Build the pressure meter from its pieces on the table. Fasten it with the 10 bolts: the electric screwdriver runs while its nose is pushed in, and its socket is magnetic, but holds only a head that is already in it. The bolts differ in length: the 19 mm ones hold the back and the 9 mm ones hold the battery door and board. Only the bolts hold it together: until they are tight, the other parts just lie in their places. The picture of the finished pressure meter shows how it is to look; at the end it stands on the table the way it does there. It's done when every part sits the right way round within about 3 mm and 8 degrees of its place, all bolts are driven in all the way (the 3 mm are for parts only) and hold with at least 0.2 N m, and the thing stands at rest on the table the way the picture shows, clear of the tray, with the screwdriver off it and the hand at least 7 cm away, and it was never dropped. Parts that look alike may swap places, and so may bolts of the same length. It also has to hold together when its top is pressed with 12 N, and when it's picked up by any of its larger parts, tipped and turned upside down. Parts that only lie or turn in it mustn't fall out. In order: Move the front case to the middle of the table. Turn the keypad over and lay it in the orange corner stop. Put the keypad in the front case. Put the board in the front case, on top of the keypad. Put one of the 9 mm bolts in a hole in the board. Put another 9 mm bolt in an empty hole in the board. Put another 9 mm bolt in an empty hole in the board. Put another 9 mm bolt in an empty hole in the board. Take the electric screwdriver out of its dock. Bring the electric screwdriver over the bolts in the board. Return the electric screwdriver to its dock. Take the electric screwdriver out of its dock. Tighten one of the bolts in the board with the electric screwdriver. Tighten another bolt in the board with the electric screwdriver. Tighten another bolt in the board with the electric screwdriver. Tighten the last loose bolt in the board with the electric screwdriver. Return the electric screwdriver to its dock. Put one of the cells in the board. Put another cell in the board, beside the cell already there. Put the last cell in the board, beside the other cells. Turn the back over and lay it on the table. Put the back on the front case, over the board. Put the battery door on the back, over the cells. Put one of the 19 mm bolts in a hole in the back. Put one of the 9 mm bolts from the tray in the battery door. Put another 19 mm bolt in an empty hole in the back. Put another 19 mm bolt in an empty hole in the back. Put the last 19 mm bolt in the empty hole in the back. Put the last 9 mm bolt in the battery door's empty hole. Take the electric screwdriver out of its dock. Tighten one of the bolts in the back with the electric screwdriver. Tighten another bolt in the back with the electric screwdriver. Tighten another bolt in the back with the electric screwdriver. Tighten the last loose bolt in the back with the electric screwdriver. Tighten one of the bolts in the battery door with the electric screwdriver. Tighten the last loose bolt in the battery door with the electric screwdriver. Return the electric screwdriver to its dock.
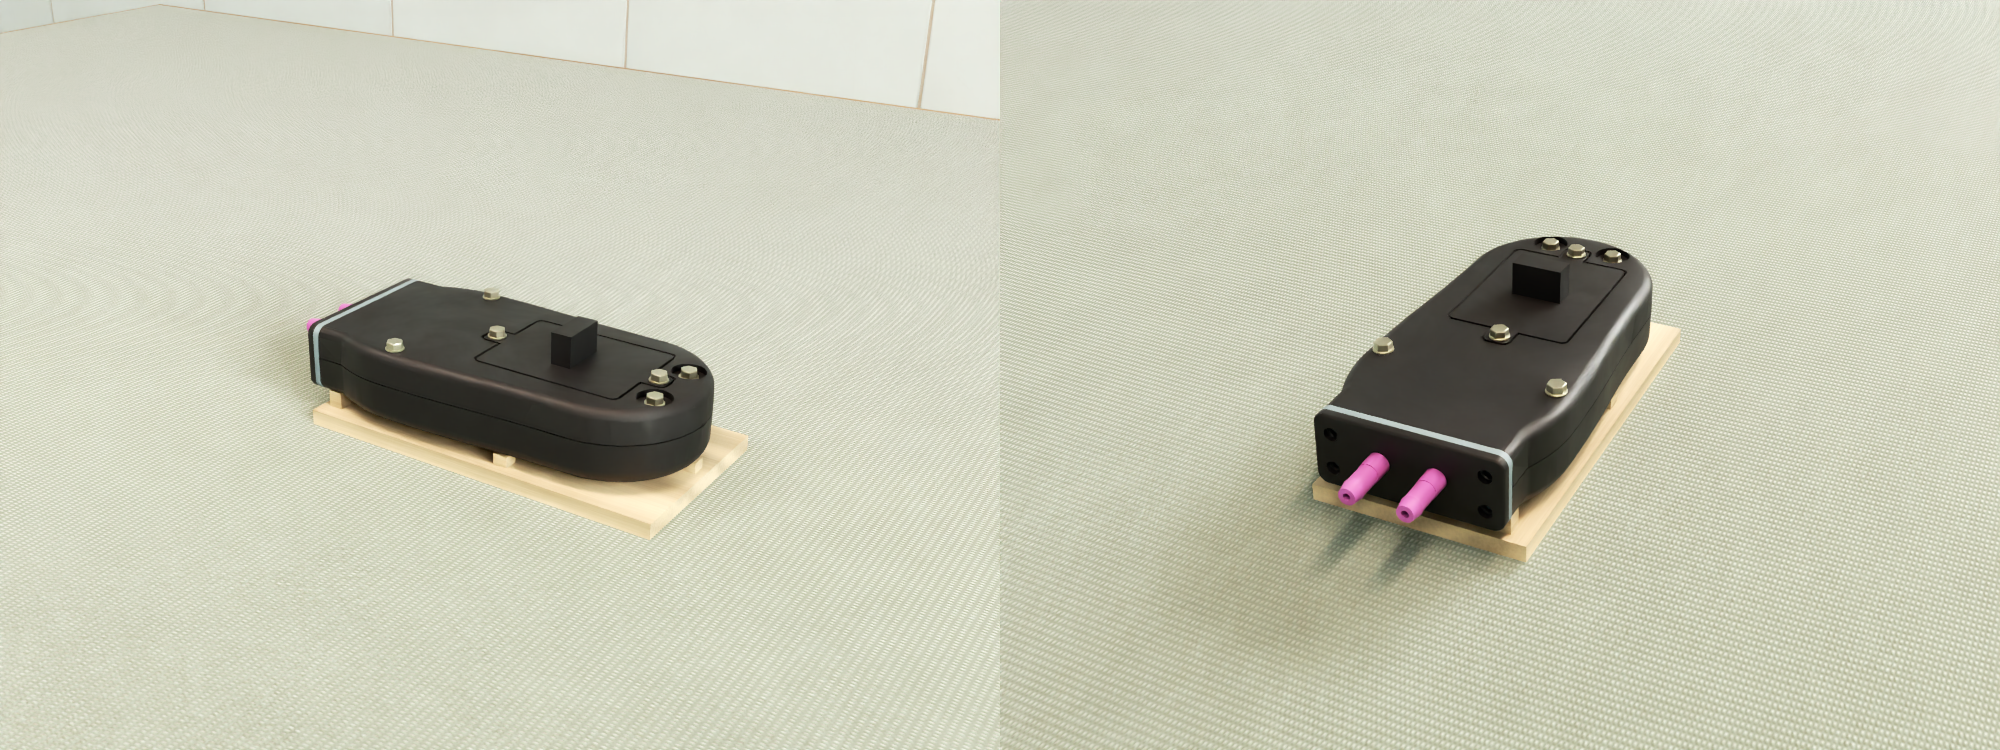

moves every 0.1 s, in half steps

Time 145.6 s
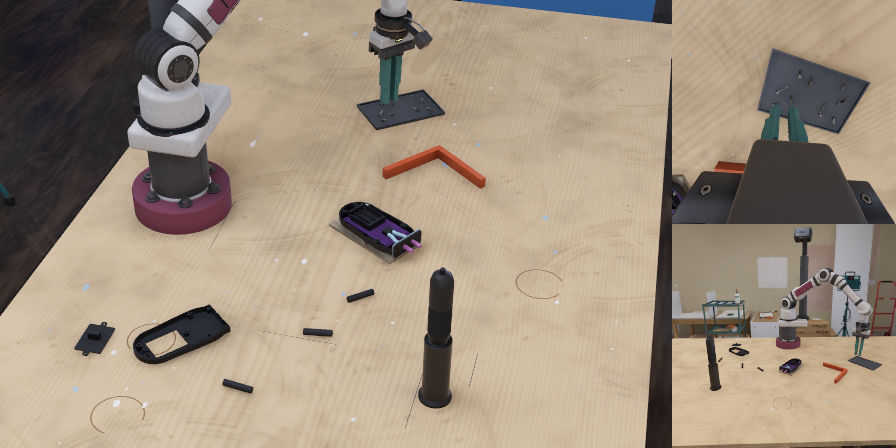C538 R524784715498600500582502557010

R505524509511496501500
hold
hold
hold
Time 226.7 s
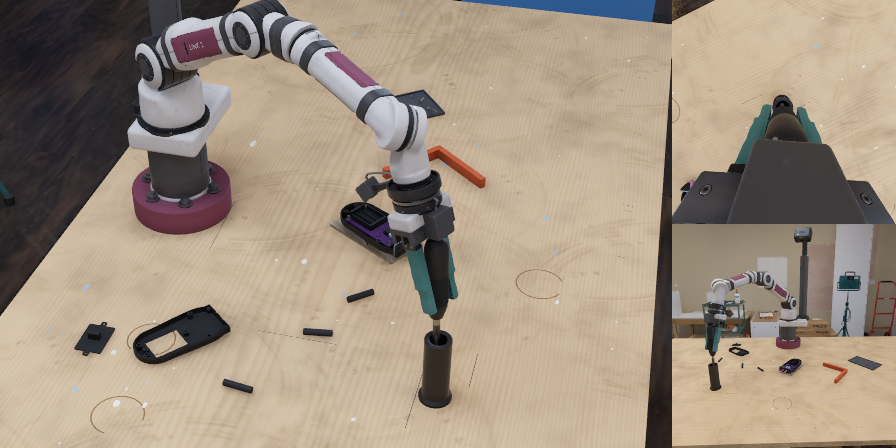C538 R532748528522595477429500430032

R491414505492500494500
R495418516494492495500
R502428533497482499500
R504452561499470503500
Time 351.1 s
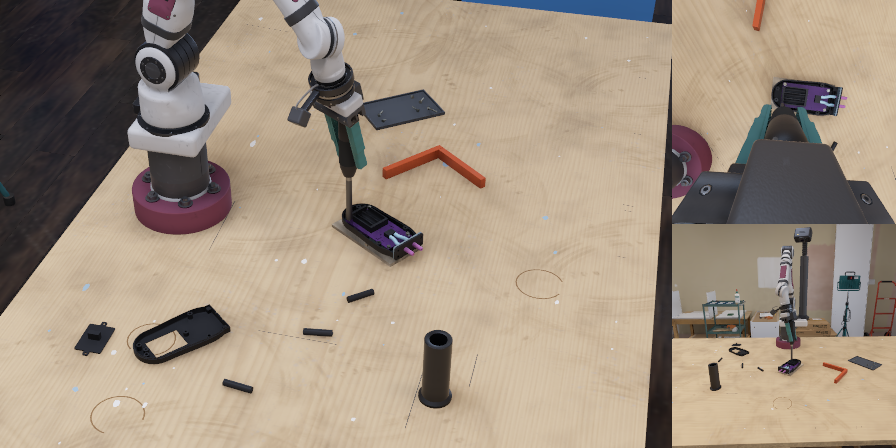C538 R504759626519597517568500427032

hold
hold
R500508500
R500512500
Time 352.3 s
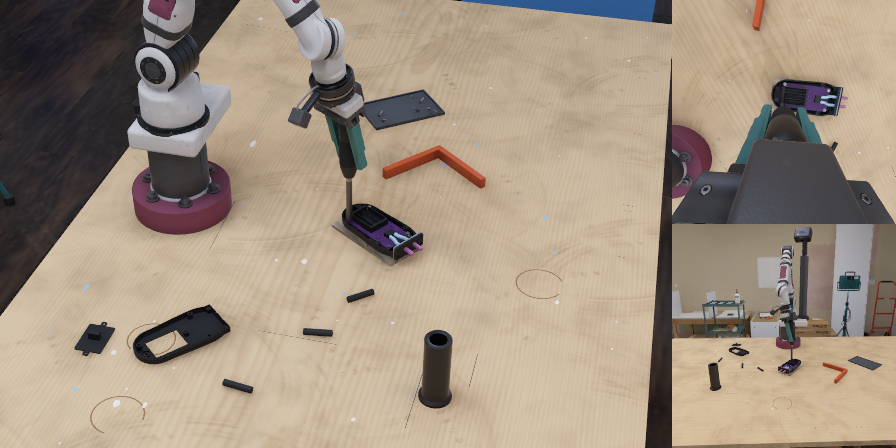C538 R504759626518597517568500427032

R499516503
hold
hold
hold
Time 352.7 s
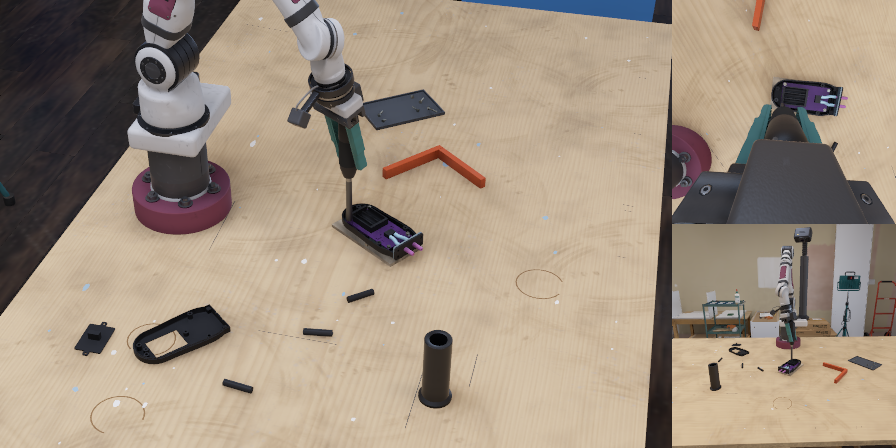C538 R504759626519597517568500427032

hold
R501516502
hold
hold
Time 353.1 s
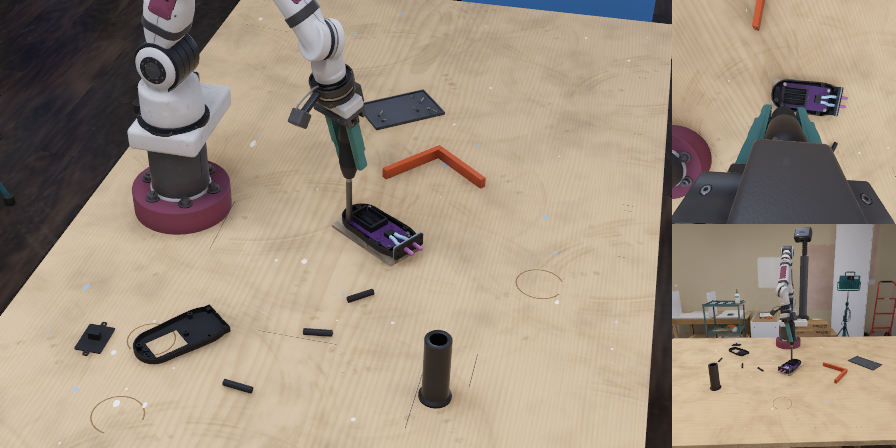C538 R504760626518597517568500427032

hold
hold
hold
hold
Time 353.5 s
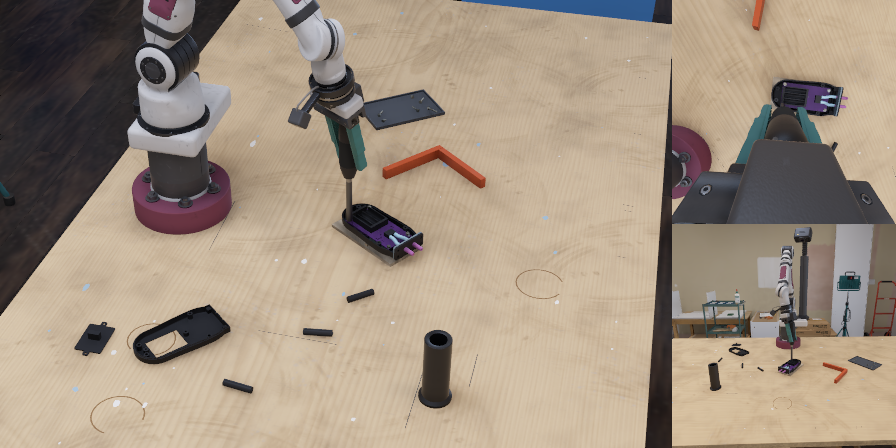C538 R504760626518597517568500427032

R500516500
hold
hold
R499516503
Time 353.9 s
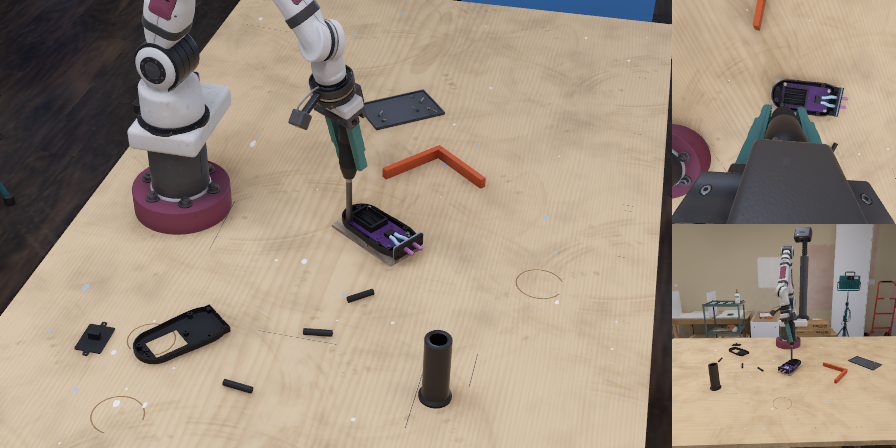C538 R504760625518597518569500427032

hold
hold
hold
hold
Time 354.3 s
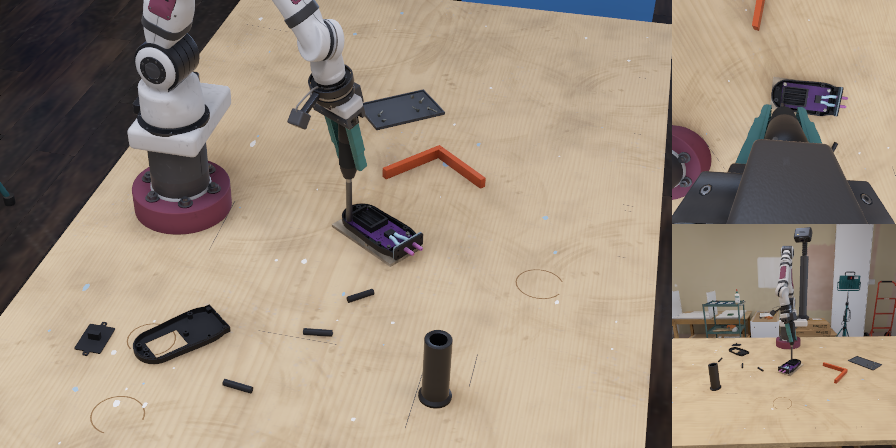C538 R504760626519597517568500427032

hold
hold
hold
hold
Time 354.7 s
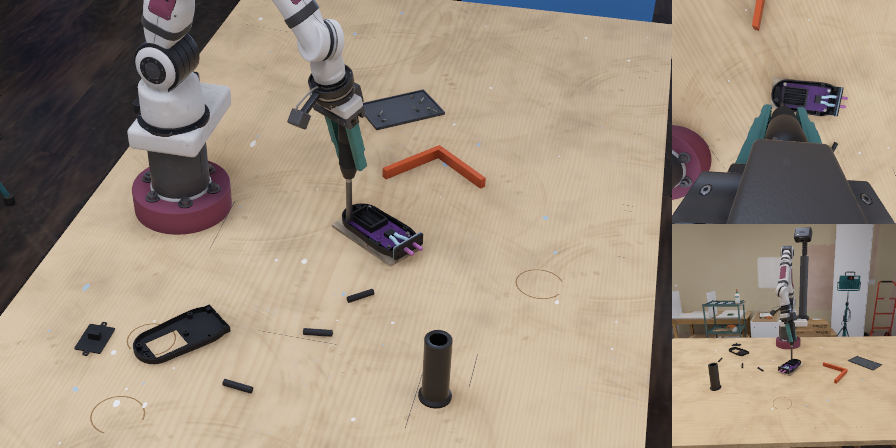C538 R504760626519597517568500427032

hold
hold
hold
hold
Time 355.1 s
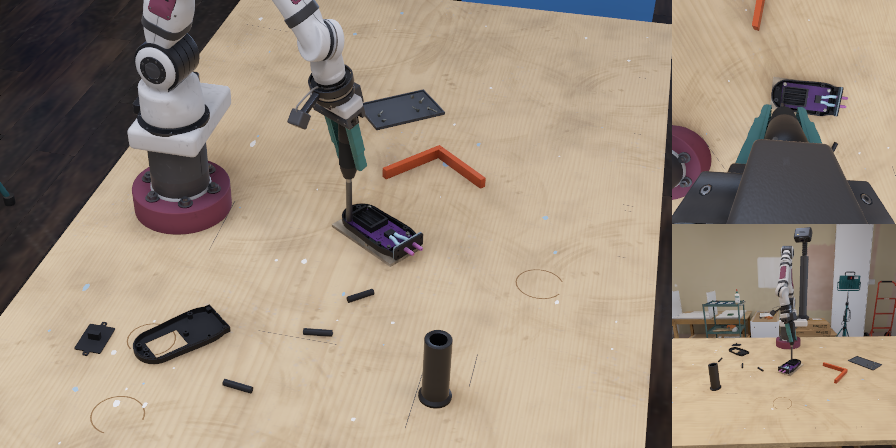C538 R504760626519597517568500427032

hold
hold
hold
hold
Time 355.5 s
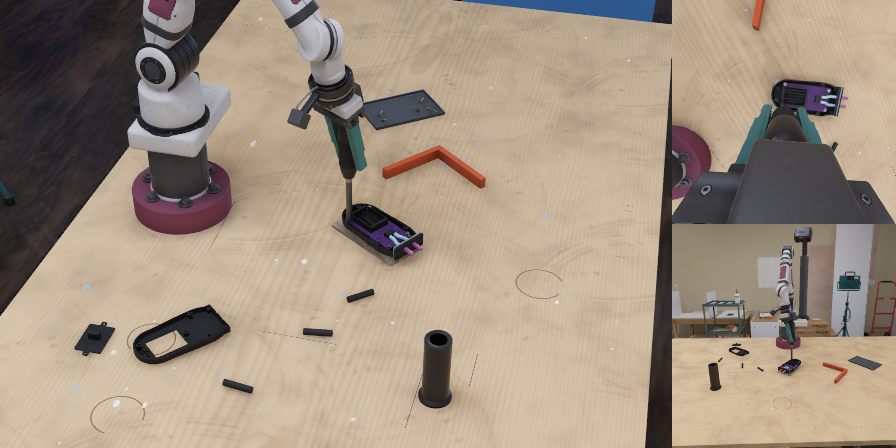C538 R504760626519597517568500427032

hold
hold
hold
hold
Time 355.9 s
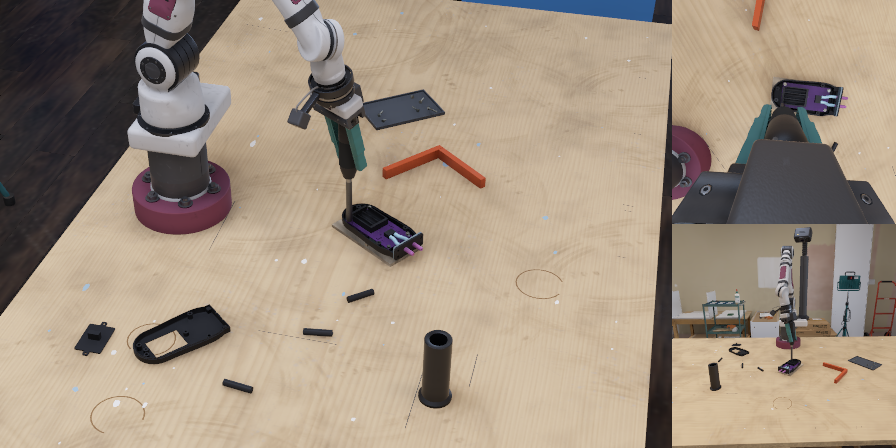C538 R504760626519597517568500427032

hold
hold
hold
hold
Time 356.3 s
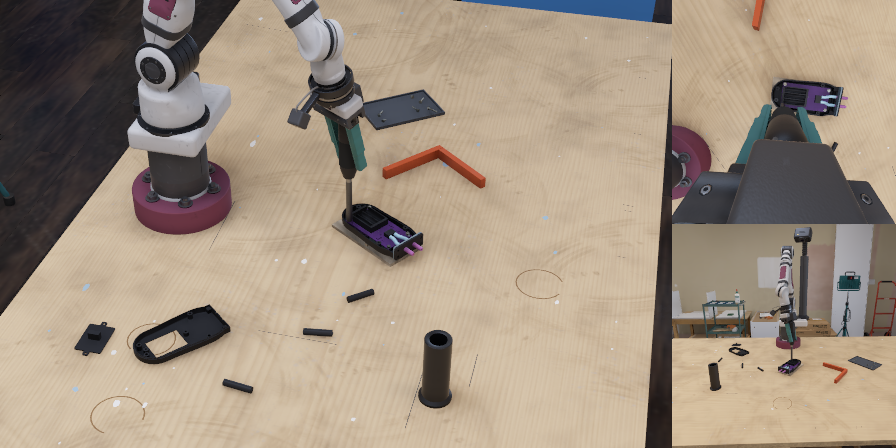C538 R504760626519597517568500427032

hold
R501514502
R501502502
R499492498503500501500
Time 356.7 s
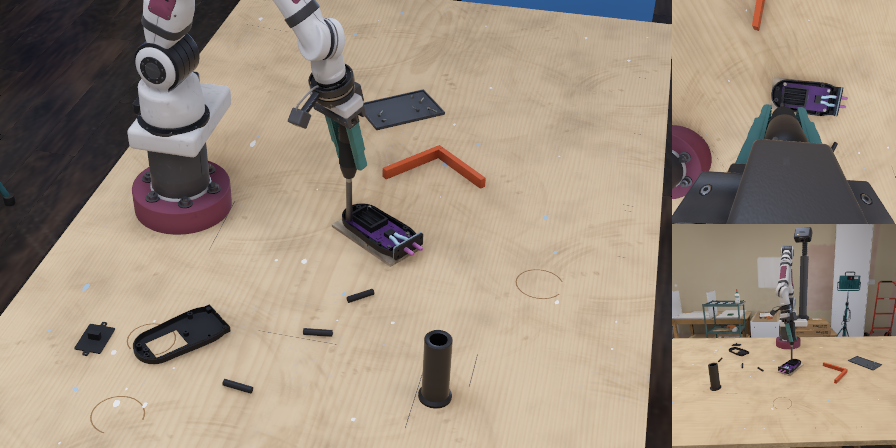C538 R504759626518597517568500427032

R500492485513500502500
R502500472524502503500
R504500465528502502500
R504500465526500502500
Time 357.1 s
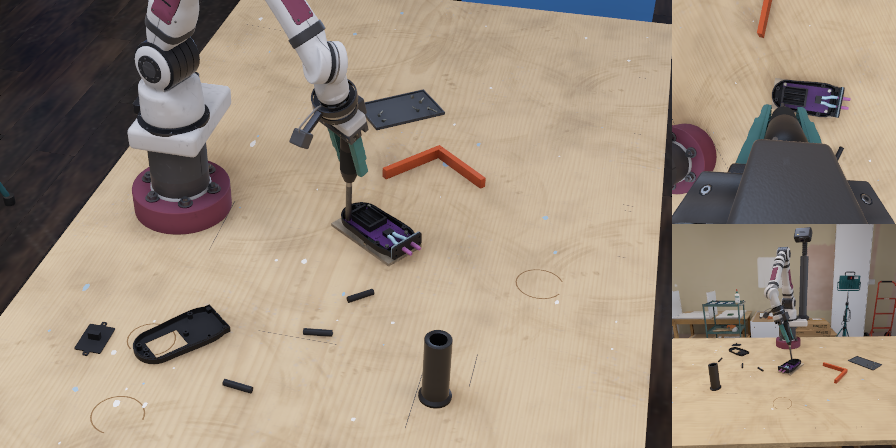C538 R504759620516592535568516428032

R507504469526500502500
R507508469525502501500
R505510469525502501500
R504508472524500503500
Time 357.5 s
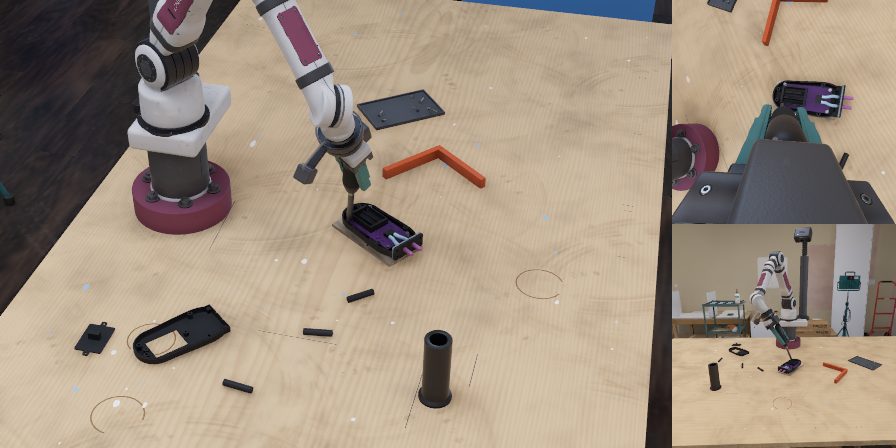C538 R505760614514583554567532433032

R503504484515500502500
hold
R501492502
R501484502497500499500
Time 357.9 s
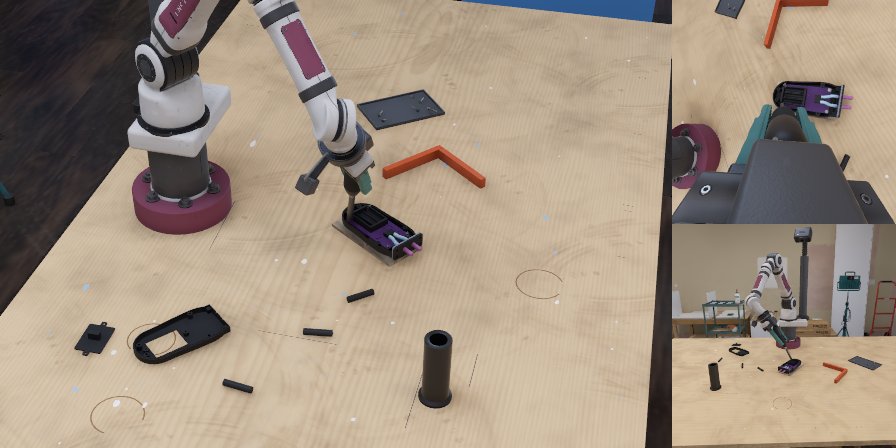C538 R506760613514581557567534434032

R500478513489500497500
R502478527478500496500
R512480540472500496500
R522484550470500499500
